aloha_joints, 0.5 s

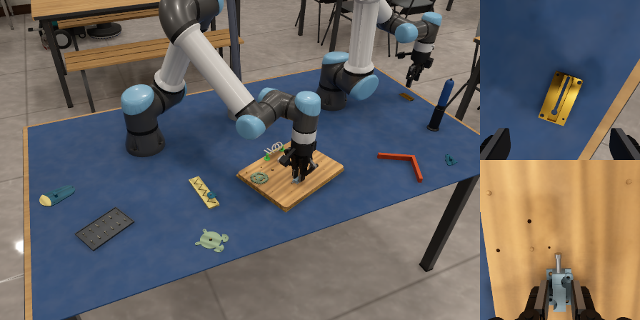R joints 33 27 104 130 90 -76, 485 11 48, 0 0 -100, -95 -32 0, 19. L joints -95 -6 138 131 90 -69, 165 777 86, 0 0 -100, -43 90 0, 81. Camera 1337 -579 925, -71 31 -63, 40 92 1
[-1.655, -0.110, 2.404, 2.293, 1.570, -1.213, 0.95, 0.569, 0.468, 1.806, 2.273, 1.570, -1.328, 0.22]

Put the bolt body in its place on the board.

[-1.661, -0.081, 2.424, 2.341, 1.569, -0.830, 0.95, 0.569, 0.469, 1.806, 2.273, 1.570, -1.328, 0.22]
